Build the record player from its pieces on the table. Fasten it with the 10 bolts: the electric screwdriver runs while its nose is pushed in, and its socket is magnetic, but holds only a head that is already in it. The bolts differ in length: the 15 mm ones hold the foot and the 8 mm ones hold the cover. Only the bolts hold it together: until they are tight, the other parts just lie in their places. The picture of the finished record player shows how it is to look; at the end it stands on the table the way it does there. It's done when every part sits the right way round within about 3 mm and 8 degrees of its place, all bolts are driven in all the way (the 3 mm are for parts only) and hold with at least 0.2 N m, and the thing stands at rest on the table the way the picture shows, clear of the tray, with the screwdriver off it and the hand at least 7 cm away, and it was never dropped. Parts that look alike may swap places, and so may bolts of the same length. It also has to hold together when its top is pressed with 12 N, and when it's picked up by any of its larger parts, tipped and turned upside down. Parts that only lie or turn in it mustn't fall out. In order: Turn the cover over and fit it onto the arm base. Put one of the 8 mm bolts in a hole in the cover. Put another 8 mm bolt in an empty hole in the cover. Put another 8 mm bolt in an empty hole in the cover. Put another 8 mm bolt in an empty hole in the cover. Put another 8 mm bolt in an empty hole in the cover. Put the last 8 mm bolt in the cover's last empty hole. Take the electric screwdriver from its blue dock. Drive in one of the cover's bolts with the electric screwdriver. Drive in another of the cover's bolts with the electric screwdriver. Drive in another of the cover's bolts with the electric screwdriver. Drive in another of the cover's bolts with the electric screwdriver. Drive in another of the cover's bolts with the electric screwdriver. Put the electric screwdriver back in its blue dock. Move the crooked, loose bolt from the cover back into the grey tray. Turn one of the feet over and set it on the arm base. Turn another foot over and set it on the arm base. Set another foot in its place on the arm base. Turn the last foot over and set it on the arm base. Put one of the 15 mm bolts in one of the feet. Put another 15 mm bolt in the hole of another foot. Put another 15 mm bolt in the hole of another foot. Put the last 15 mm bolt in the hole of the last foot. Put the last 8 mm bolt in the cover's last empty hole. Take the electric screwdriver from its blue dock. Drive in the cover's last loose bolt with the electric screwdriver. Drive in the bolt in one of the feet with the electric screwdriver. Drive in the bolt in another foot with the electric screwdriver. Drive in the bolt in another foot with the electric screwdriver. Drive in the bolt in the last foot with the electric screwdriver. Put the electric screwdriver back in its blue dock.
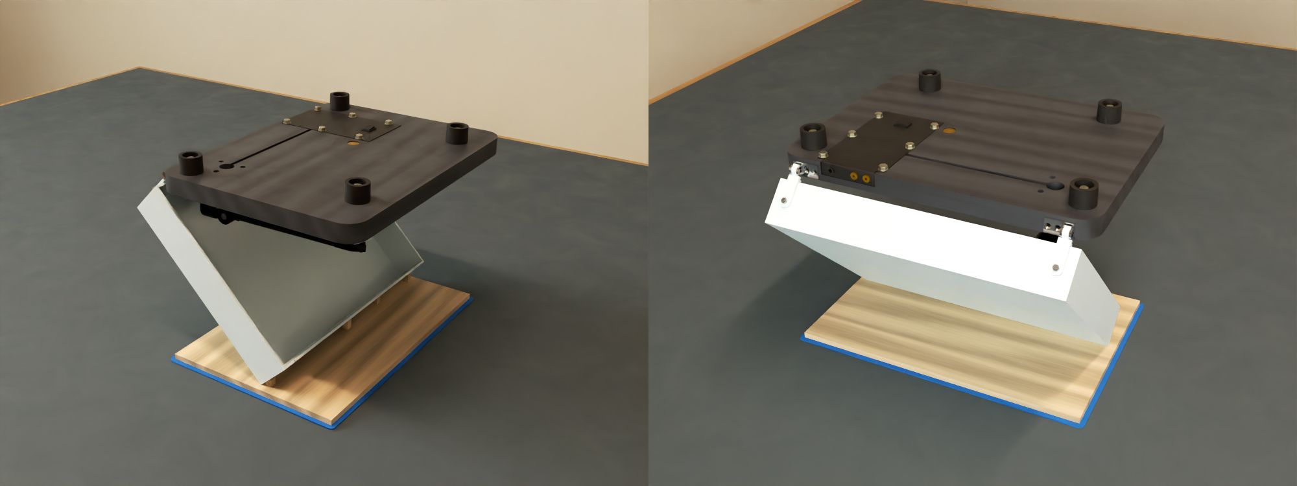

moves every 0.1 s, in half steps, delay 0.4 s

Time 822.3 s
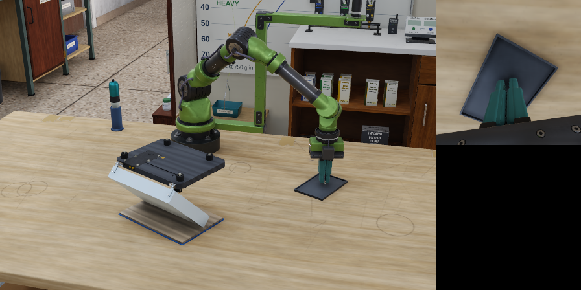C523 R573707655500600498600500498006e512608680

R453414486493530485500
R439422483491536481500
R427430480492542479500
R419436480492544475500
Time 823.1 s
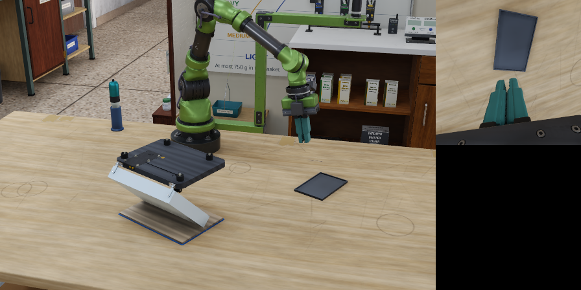C523 R554672650516598485590479462006e489586700

R402470474499544466500
R404474474501544464500
R404478472503542462500
R402482472505540460500
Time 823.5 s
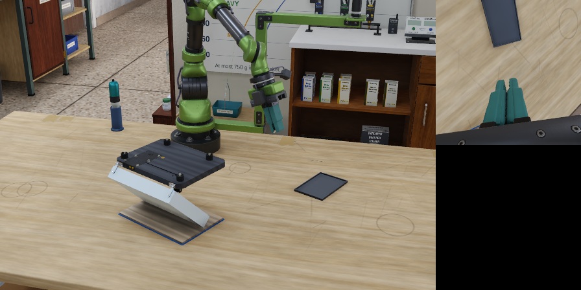C523 R534662645531591473565459436006e479580719

R398486474505540458500
R396492474507538458500
R396496474509536457500
R398500474510534455500
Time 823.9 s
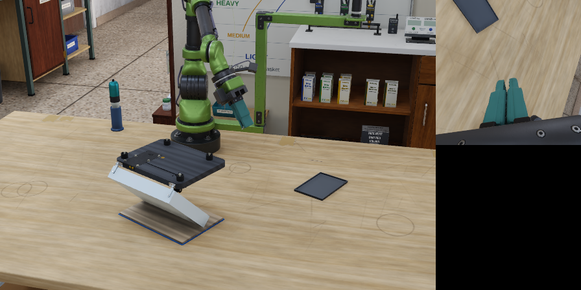C523 R512656639544581461528447420006e477579732

R400502474510534455500
R400504474512532453500
R400506476514528451500
R400512476516526451500
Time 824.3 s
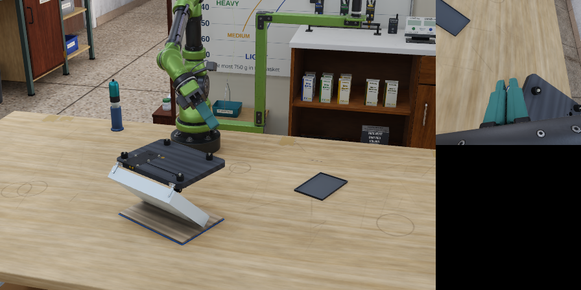C523 R490655633556567451487449415006e475579729

R402516476516524451500
R413520479513518457500
R429524484511514465500
R451522490508510477500
